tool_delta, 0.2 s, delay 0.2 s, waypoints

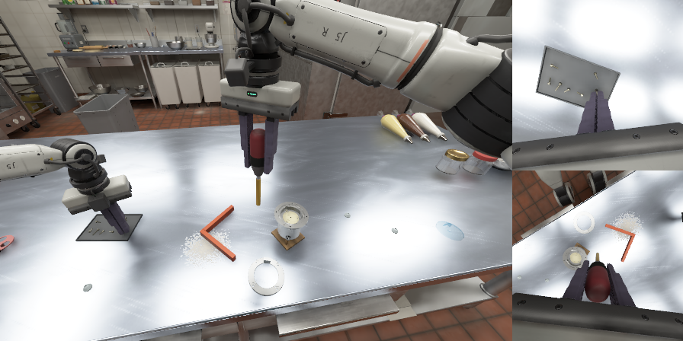R 5 243 341, 0 100 0, -88 0 47, 36. L -393 487 355, 1 100 -1, 88 0 48, 2. Base. Head 0 37. Camera 502, 0 61 79, 100 0 0

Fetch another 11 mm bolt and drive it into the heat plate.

R500499499500500499490 L496507482500500500498
